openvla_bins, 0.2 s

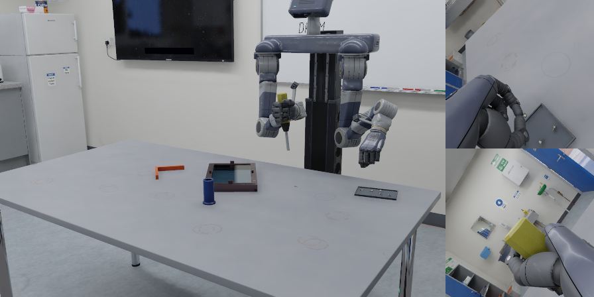R 240 -146 1642, 24 9 -97, -97 2 -23, 0, tips 36 63 103, 20 35 71, 5 34 71, -9 29 68, -21 28 67. L 539 74 1727, 2 97 25, 64 -20 74, 0, tips 18 -40 106, 20 -53 107, 7 -45 63, -10 -43 56, -22 -42 51. Base. Camera 602, -2 -97 -24

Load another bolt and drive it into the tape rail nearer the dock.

128 128 128 128 128 128 0 128 128 128 128 128 128 128 128 128 128 128 128 128 128 128 117 127 128 139 95 133 0 128 128 128 128 128 128 128 128 128 128 128 128 128 128 128 128 128 128
